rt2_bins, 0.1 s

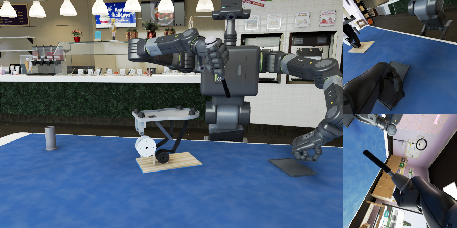R 662 -67 354, 88 -12 -47, 19 98 11, 0, tips 36 63 103, 20 35 71, 6 34 71, -9 30 66, -21 28 65. L 503 263 20, -25 15 -95, 40 92 4, 0, tips 18 -39 106, 19 -52 108, 7 -45 63, -10 -43 56, -22 -42 51. Base. Camera 1491 -43 381, -97 -17 -20, -18 98 -1

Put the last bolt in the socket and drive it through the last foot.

0 126 140 116 134 133 122 255 128 128 128 128 128 128 128 128 128 128 128 128 128 128 128 127 129 128 128 130 149 254 128 128 128 128 128 128 128 128 128 128 128 128 128 128 128 128 128 128
